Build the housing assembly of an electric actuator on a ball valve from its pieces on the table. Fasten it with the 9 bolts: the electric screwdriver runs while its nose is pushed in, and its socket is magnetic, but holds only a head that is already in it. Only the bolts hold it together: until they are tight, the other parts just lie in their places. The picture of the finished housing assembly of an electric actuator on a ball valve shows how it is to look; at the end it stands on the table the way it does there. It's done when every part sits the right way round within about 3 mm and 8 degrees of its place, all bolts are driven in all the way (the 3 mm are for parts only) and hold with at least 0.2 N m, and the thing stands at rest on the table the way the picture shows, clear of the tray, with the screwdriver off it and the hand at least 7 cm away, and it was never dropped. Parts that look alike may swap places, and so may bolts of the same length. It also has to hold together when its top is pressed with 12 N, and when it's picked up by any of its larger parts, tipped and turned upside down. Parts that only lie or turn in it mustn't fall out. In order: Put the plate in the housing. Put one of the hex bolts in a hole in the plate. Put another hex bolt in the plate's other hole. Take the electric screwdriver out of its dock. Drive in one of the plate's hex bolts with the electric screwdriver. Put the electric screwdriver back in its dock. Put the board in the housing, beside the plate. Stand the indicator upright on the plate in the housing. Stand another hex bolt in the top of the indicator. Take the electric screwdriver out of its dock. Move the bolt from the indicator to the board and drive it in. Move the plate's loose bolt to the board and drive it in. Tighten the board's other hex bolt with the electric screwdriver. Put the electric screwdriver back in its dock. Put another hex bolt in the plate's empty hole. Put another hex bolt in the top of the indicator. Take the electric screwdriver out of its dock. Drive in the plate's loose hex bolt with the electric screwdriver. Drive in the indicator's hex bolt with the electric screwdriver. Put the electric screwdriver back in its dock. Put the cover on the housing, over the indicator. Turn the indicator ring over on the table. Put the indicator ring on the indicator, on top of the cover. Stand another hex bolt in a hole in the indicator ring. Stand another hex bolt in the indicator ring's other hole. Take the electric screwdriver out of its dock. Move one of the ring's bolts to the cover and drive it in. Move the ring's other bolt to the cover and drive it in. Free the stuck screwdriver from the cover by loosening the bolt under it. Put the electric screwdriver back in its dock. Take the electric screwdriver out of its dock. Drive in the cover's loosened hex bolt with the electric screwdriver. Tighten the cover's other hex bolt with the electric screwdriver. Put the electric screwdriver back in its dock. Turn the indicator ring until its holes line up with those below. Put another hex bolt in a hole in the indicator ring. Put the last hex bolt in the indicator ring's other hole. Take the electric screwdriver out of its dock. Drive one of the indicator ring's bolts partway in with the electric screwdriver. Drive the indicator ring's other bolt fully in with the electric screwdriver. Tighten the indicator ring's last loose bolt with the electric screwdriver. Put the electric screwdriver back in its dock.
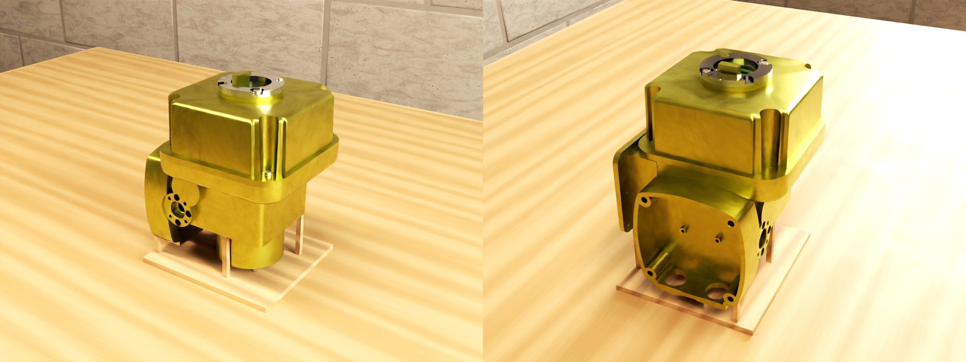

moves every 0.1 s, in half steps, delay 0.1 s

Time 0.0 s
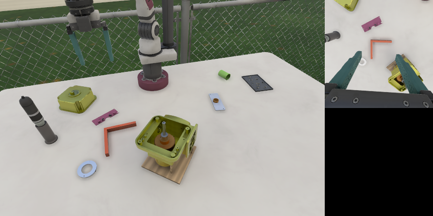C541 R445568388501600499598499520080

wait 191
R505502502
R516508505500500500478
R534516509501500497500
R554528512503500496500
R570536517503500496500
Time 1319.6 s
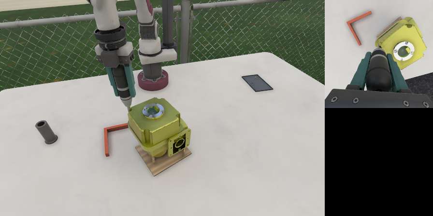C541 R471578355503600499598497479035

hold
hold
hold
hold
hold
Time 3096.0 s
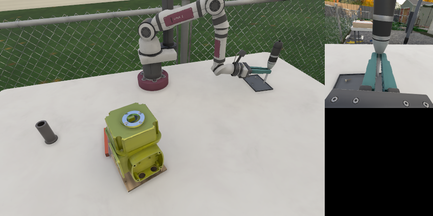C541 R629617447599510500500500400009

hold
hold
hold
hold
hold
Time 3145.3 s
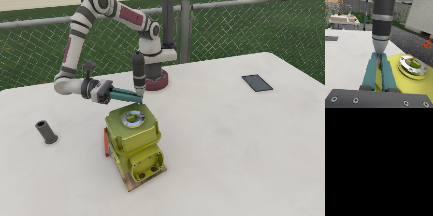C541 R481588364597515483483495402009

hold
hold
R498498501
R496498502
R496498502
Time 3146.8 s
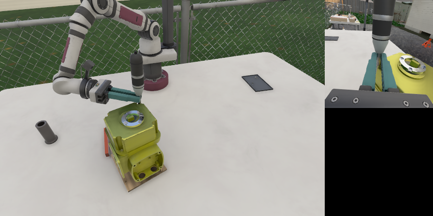C541 R480588364597515483483495402009

hold
hold
hold
hold
hold
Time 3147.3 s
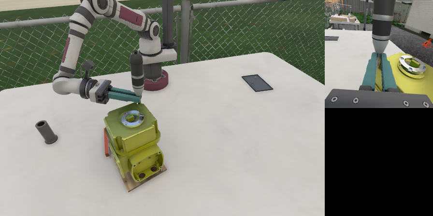C541 R480588364597515483483495402009

hold
hold
R498498501
R496498500
hold
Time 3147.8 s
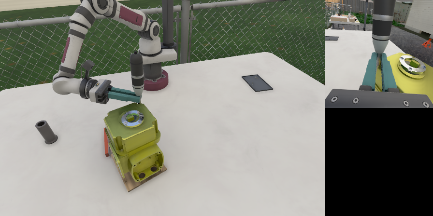C541 R480588364597515483483495402009

hold
R497498499
R496498500
hold
hold
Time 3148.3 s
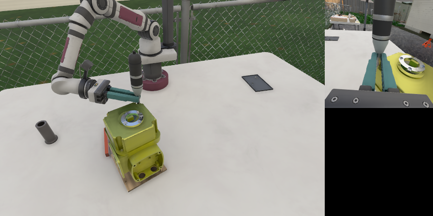C541 R479588364597515483483496401009

hold
R498498501
hold
hold
R500500500
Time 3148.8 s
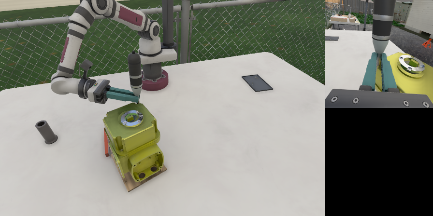C541 R479588364597515483483495402009

hold
hold
hold
hold
hold
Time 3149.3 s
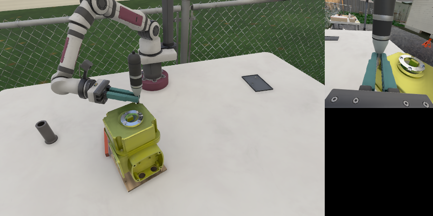C541 R479588364597515483483495402009

hold
hold
hold
hold
hold
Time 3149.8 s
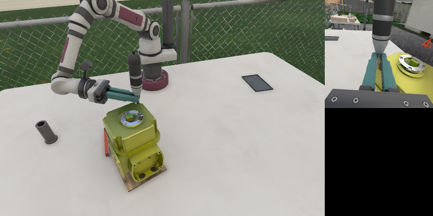C541 R479588364597515483483495402009

hold
hold
hold
hold
hold
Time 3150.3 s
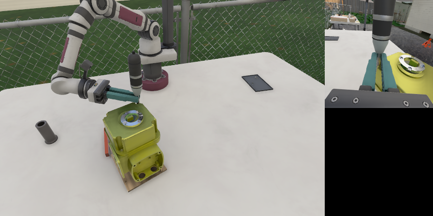C541 R479588364597515483483495402009

hold
hold
hold
hold
hold
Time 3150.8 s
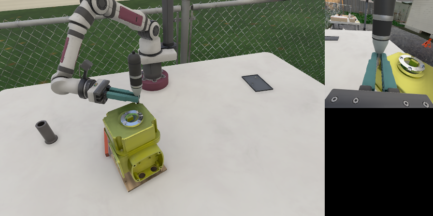C541 R479588364597515483483495402009

hold
hold
hold
hold
hold
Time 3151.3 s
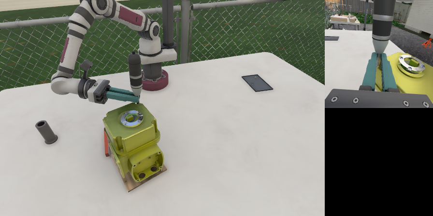C541 R479588364597515483483495402009

hold
hold
hold
hold
hold
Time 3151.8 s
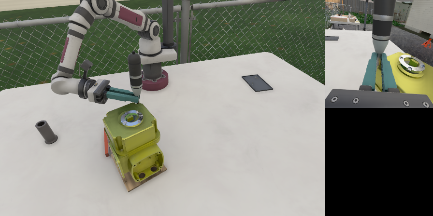C541 R479588364597515483483495402009

hold
hold
hold
hold
hold
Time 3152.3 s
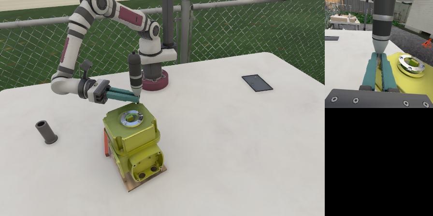C541 R479588364597515483483495402009

hold
hold
hold
hold
hold
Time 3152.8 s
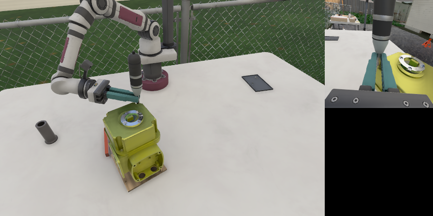C541 R479588364597515483483495401009

hold
hold
hold
hold
hold
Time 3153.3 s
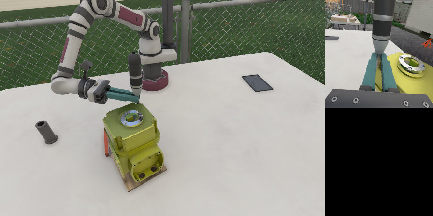C541 R479588364597515483483495401009

hold
hold
hold
hold
hold
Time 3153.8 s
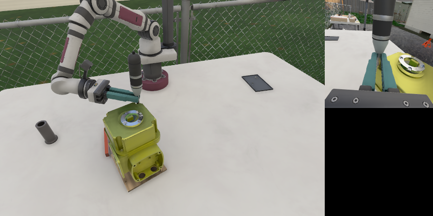C541 R479588364597515483483495402009

hold
hold
hold
hold
hold
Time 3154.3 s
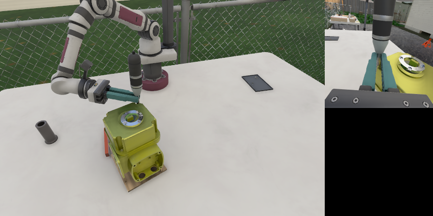C541 R479588364597515483483495402009

R500500500
R498502501
hold
R500500500
hold
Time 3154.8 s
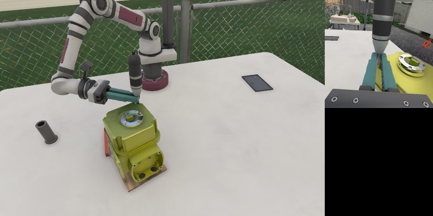C541 R479588364597515483483495402009

hold
hold
hold
hold
hold
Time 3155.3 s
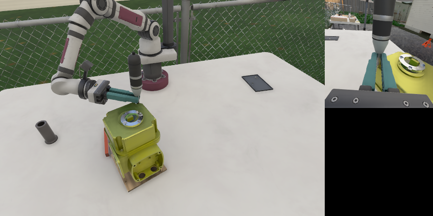C541 R479588364597515483483495402009

hold
hold
hold
hold
hold
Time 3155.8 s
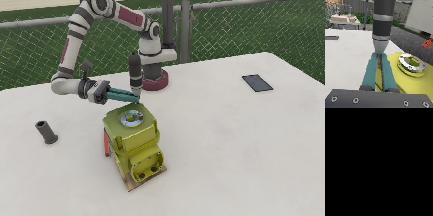C541 R479588364597515483483495402009

R500500500
R500502500
hold
hold
hold
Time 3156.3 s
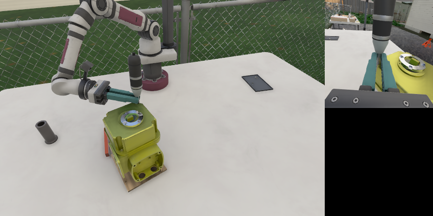C541 R479589364597515483483495402009

hold
hold
hold
hold
hold
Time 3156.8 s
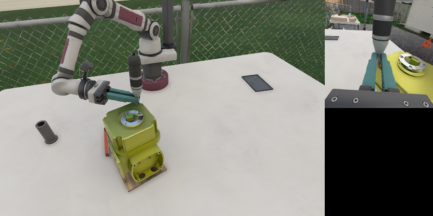C541 R479589364597515483483495402009

hold
hold
hold
hold
hold
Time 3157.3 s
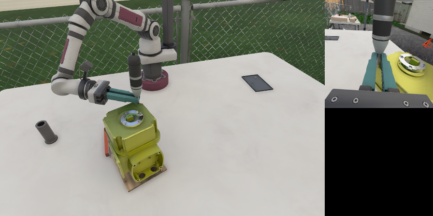C541 R479589364597515483484495401009

hold
hold
R500500500
hold
hold
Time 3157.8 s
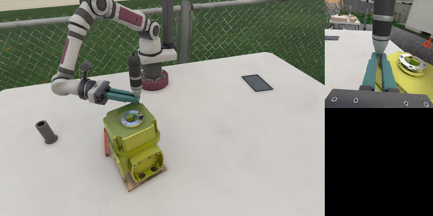C541 R479589364597515483483495402009

hold
hold
hold
hold
hold
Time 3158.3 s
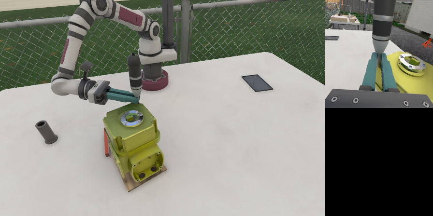C541 R479589364597515483483495402009

hold
hold
hold
hold
R500502500
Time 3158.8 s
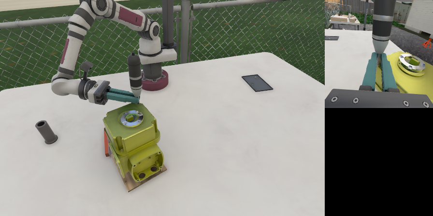C541 R479589364597515483483495402009

hold
hold
hold
hold
hold
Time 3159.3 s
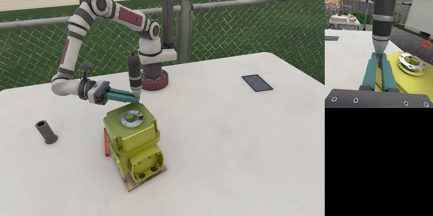C541 R479589364597514483483495402009

hold
hold
hold
hold
hold
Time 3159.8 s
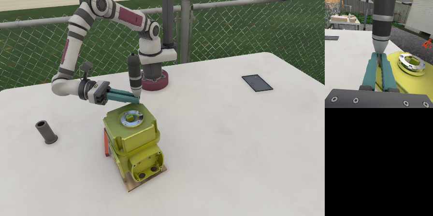C541 R479589364597515483483495402009

hold
hold
hold
hold
hold
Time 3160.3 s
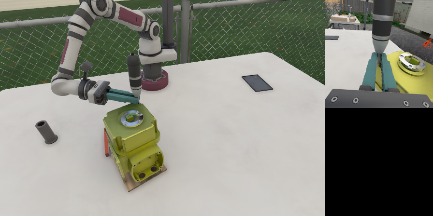C541 R479589364597515483483495402009

hold
R501500502
hold
hold
R500500500
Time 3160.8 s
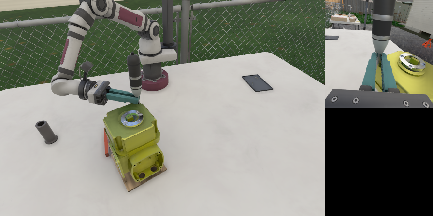C541 R478589364597515483483495402009

R501500497
hold
hold
R501498502
hold
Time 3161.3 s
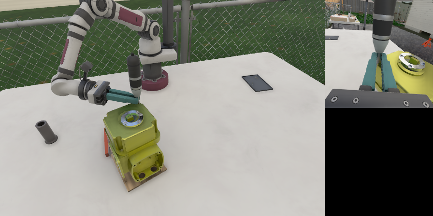C541 R478589364597515483483495402009

hold
hold
hold
hold
hold
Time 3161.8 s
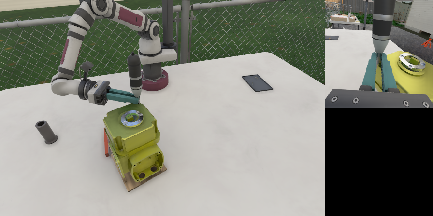C541 R479589364597515483483495402009

hold
hold
hold
R500500500500506500500
R500500500502516499500
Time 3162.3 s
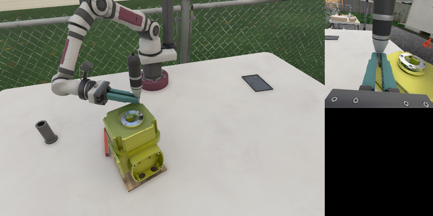C541 R479589364597515482483495402009

R500498500502522499500
R500498500500524500500
R500500500500524500500
R500500500501524497500
R500500500499524498500
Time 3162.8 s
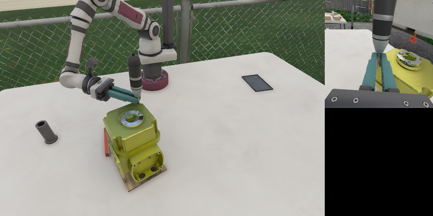C541 R478589364591515462462495408009

R501500502500522500500
R502500499502522499500
R500500500502522499500
R500500500500516500500
hold
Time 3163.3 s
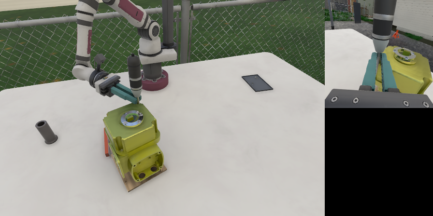C541 R478589364581515443443496418009

hold
hold
hold
hold
hold
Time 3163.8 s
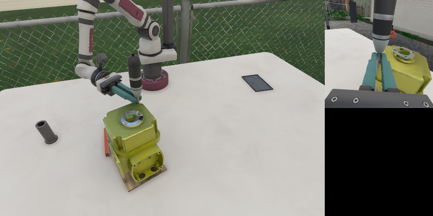C541 R478589364580515441441495419009

hold
hold
hold
hold
hold
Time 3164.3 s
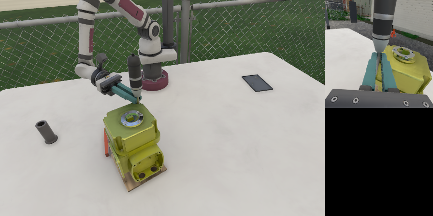C541 R478589364580515441441495419009

R500498500499508498500
R499498498499518498500
R499500498500522500500
R499500498500522500500
R500498500500524500500
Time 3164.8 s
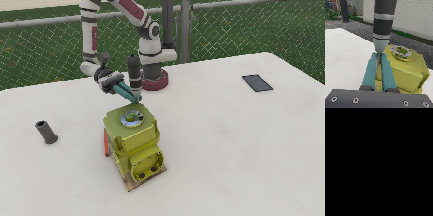C541 R478589364572515432432496427010

R500498500500524500500
R500498500499524498500
R499498498499524498500
R499498498500522500500
R500498500498522501500
